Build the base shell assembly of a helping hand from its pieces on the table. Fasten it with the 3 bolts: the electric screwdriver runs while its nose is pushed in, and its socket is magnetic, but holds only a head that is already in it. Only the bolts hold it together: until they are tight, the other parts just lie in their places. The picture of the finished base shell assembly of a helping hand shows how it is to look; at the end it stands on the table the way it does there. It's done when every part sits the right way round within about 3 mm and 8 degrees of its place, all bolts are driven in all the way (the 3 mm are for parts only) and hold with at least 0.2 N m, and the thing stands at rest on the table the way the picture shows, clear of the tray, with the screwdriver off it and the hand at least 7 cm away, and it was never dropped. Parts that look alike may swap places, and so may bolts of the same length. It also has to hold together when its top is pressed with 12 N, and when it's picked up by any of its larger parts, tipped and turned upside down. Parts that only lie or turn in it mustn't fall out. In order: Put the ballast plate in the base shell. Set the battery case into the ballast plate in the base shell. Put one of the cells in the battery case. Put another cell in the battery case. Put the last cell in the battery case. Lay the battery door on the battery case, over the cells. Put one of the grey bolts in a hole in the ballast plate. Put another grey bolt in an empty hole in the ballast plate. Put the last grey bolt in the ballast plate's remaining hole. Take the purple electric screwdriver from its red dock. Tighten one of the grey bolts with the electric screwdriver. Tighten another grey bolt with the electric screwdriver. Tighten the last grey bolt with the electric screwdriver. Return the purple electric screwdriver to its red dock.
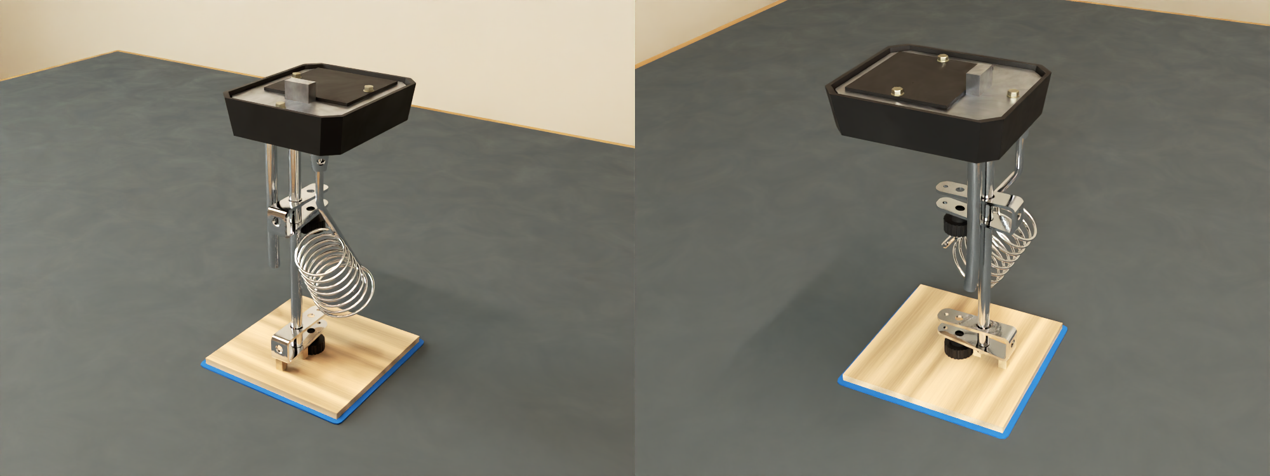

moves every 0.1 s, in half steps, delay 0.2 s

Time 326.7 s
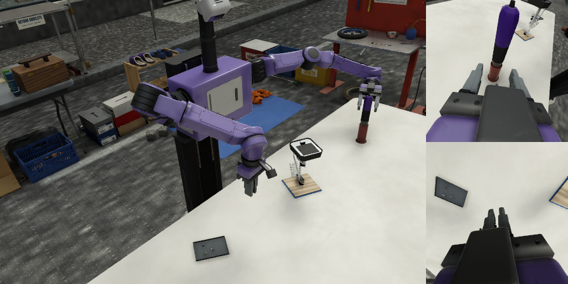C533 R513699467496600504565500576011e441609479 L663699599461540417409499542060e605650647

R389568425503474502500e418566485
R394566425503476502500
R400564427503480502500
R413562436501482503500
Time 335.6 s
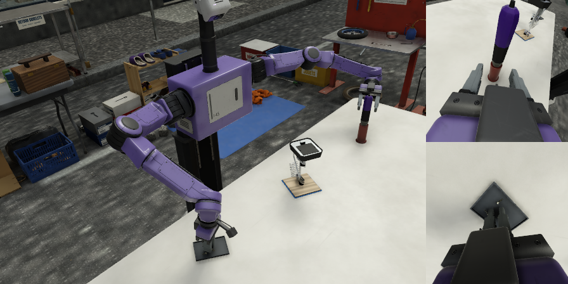C533 R476732440492599506541498591011e420632474 L663699599461540417409499542060e605650647

R497506501
hold
R497506501
hold
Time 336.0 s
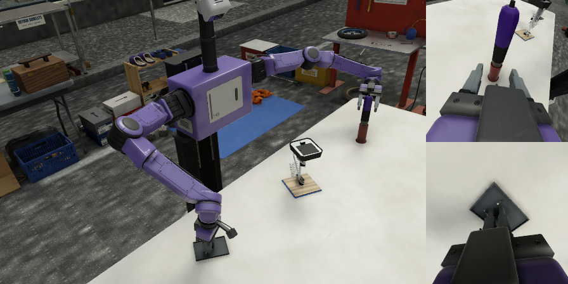C533 R476733440492600505541498591011e420632474 L663699599461540417409499542060e605650647

R499508502
R500500500
hold
hold
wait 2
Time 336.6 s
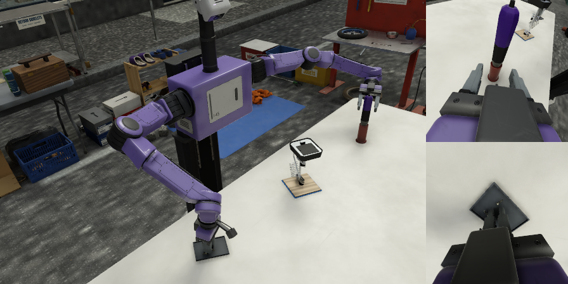C533 R476733441492600505541499591011e420632474 L663699599461540417409499542060e605650647

hold
R500500500500500500489
hold
hold
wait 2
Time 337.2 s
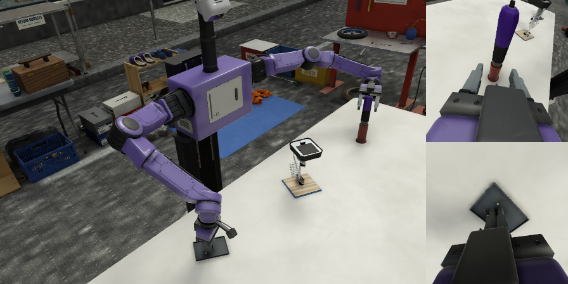C533 R476733441492600505541498591006e420632474 L663699599461540417409499542060e605650647

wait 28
R502488501
R506470502
R519450515501506496500
R537434535501518491500
R559424555504532483500
R578420570509544477500
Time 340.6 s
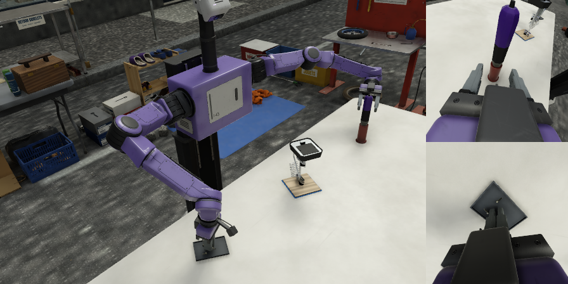C533 R476730441492600505541498591006e419631474 L663699599461540417409499542060e605650647

R593422580513554470500
R603426587518562466500e484484513
R608430590522570464500
R608430593528574463500
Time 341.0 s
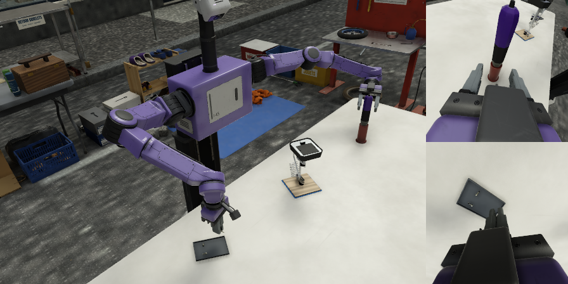C533 R487718450504600508558491581006e416627477 L663699599461540417409499542060e605650647

R610430594536578462500
R613430594541580460500
R613428594549580461500
R611424593556580461500e495498504
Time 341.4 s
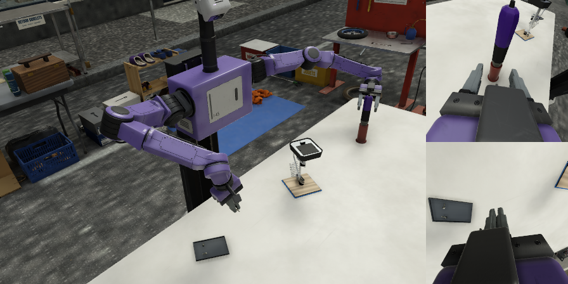C533 R503708464527595515580470553006e414624479 L663699599461540417409499542060e605650647

R608422593562578462500
R606418594568576461500
R603418594574572463500
R600418595578568464500
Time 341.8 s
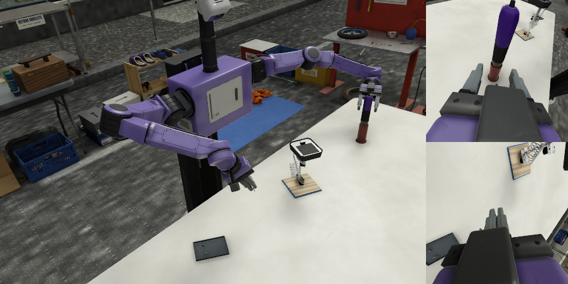C533 R520697478552582522584445506006e414623479 L663699599461540417409499542060e605650647

R601416593581562466500
R605414591583554467500
R605414591584548470500
R603416590585542471500
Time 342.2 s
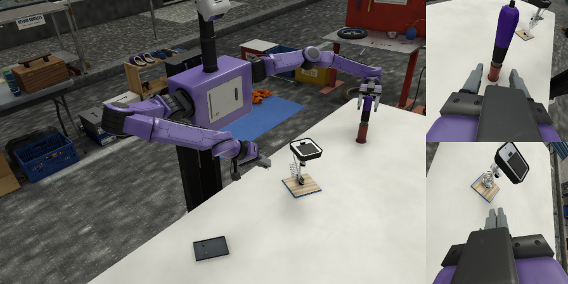C533 R535685493575561526565439455006e416621479 L663699599461540417409499542060e605650647

R600422588582534471500
R596426583578528474500
R592438577572522476500
R586456576565516479500
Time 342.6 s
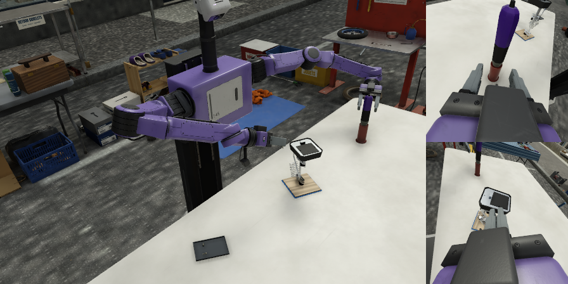C533 R551672508588537528543459419006e426623475 L663699599462540417409499542060e605650647

R573488564554512481500
R554522549545508484500
R533544530532506488500
R516554516522504493500
